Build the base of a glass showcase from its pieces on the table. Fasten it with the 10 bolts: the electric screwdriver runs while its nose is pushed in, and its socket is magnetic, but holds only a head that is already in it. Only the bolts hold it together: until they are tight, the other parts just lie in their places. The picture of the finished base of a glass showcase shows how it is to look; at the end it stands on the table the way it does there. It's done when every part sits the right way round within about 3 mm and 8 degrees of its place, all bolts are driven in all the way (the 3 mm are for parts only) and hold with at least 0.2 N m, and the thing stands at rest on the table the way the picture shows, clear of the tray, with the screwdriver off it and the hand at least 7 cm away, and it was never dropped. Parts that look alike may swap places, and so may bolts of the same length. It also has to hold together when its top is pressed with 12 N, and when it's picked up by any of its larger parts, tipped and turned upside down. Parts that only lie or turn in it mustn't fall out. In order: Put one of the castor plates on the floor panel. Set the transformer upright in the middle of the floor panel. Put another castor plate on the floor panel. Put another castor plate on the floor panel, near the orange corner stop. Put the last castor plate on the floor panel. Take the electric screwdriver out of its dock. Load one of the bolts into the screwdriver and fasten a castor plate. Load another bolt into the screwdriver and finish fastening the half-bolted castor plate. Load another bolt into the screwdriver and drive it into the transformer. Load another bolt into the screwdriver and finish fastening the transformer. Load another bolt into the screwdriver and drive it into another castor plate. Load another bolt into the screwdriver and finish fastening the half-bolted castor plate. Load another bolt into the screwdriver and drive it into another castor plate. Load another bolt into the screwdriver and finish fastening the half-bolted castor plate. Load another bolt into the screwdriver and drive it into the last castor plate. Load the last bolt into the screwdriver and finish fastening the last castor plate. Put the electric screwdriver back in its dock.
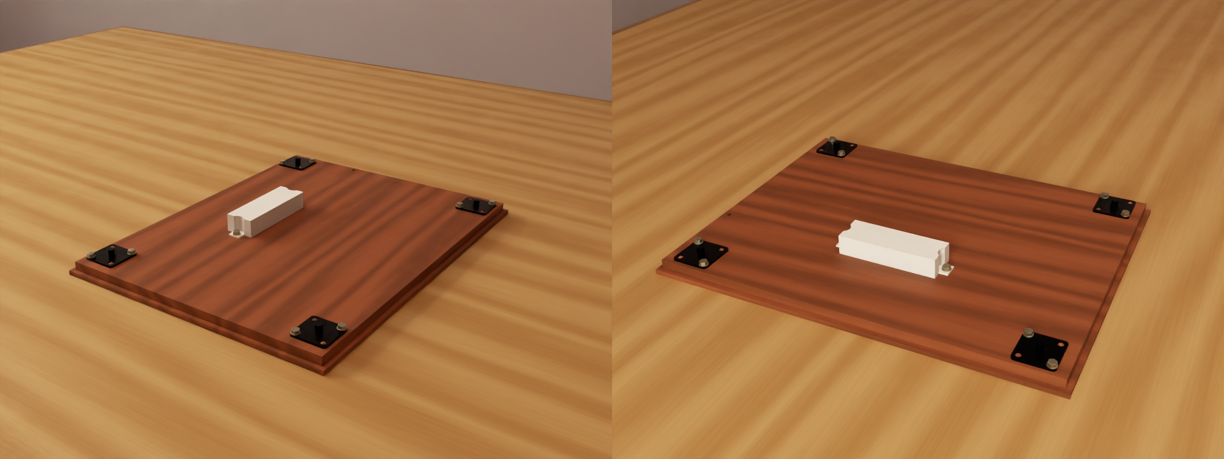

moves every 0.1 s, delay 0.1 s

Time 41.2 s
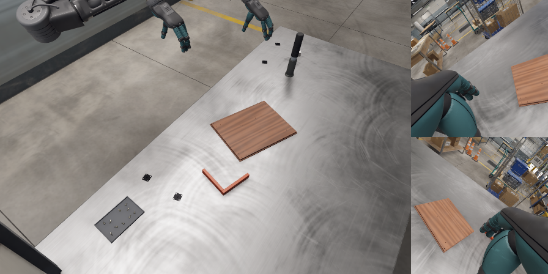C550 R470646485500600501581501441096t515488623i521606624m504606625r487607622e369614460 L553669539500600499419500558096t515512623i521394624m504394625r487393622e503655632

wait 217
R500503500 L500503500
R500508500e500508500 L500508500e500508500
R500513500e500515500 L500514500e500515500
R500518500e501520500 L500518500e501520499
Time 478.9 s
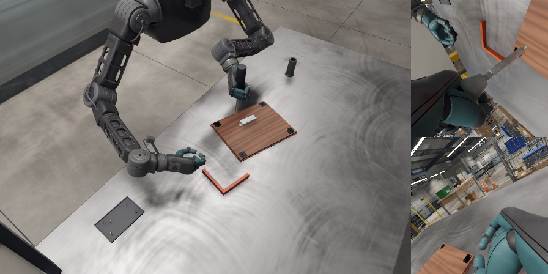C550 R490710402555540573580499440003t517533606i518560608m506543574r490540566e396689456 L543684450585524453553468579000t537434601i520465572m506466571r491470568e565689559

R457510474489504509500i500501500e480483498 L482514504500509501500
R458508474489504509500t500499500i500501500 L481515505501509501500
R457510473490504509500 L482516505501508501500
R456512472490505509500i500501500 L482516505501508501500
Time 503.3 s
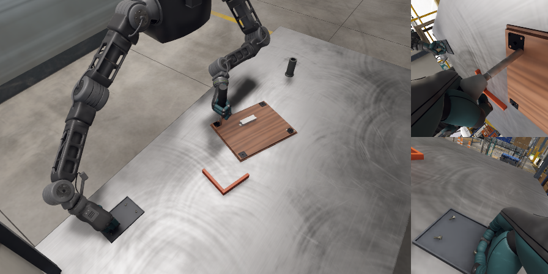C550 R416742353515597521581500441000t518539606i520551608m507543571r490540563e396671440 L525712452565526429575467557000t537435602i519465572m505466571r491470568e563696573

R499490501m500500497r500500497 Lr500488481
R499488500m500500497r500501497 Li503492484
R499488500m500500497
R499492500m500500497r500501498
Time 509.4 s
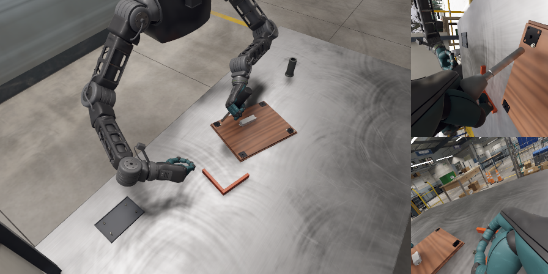C550 R484713399544547576587499450000t518539606i520551608m507545562r490543556e397684450 L537711449551558436581492558000t537435602i520465572m505466571r491470568e572688573

R546492528512498492500e520515505 L513469493498495494500
R545492528512498493500 L515467492498493493500
R544492528513498493500 L517465492499493492500t496493495
R543494529513499493500 L517465494499493492500
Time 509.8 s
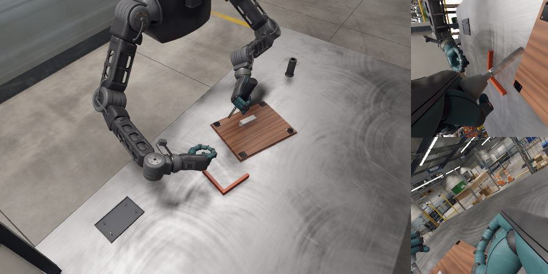C550 R504709411546528584588498452000t518539606i520551608m507545562r490543556e405691453 L544698446561551439575487564000t537435603i519465572m505466571r491470568e573685569

R543496528513499493500 L518468495499492492500
R543496528513498493500 L518469495499492492500
R543496526512498493500 L519467492499492491500i502492483
R544495526512499493500 L520466491500493491500
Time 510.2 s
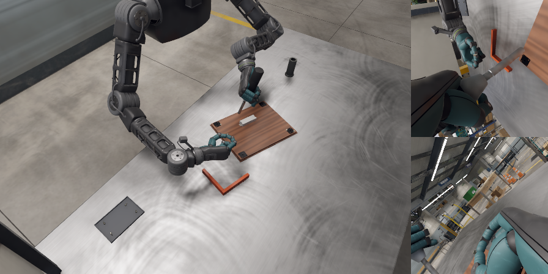C550 R520706422546509588589499454000t518539606i520551608m507545562r490543556e417698457 L551686445572542445567480571000t536434601i519465572m505466571r491470568e575681563

R544493526513499493500 L520467492500493492500
R542491527513499494500t501505497e530508511 L519470494500493492500
R540492528511498494500 L519472494500493492500t497494497
R535492527509499495500 L516475493500493493500
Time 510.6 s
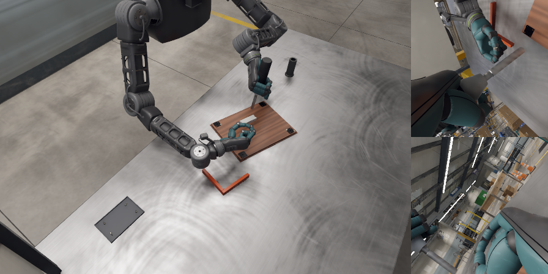C550 R540702435543486589590498456000t518539606i520551608m507545562r490543556e430702462 L561671441583530453555471579000t537434601i519465572m505466571r491470568e576674556

R530492526507499496500 L513480493501494495500
R522491523505500498500 L509486495501496496500
R515491519 L506490497500498498500
R509494514 L503494499500499499500
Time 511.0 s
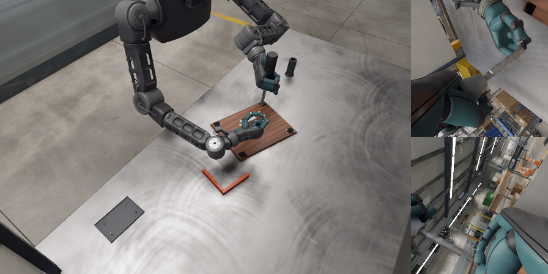C550 R551698445541475588590498457000t518539606i520551608m507545562r490543556e439705468 L566663439589523460546467582000t537435602i519465572m505466571r491470568e577669551

R505496510 L501497499
R502497505
hold
R500500500
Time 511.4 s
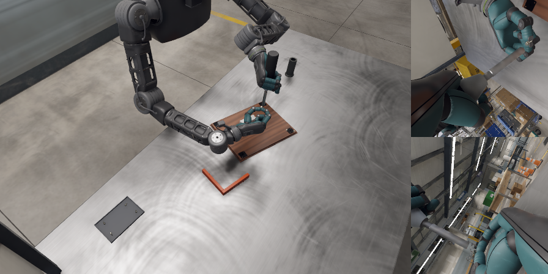C550 R553696449541476588590498457000t518539606i520551608m507545562r490543556e439705470 L567662439589522460545467583000t537435602i519465572m505466571r491470568e577669551

hold
hold
Lt497494496
Lr499488480
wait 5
Lt498495497
hold
hold
hold
hold
Rt502505498
hold
hold
